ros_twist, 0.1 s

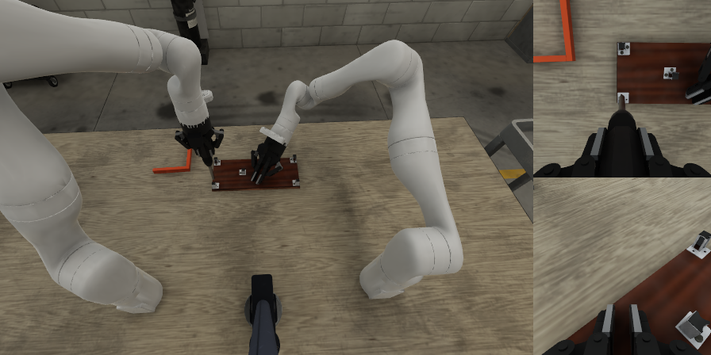R 421 -2 39, -61 51 -61, 64 77 0, 13. L 414 151 206, 5 0 -100, 0 -100 0, 28. Camera -90 -4 813, 55 -3 -84, -5 -100 0

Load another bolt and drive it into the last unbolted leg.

right_twist: {linear: {x: 0.000, y: 0.000, z: 0.000}, angular: {x: 0.00, y: 0.00, z: 0.00}}
right_gripper: {position: 0.013}
left_twist: {linear: {x: -0.003, y: -0.003, z: -0.043}, angular: {x: 0.00, y: 0.00, z: 0.00}}
left_gripper: {position: 0.000}
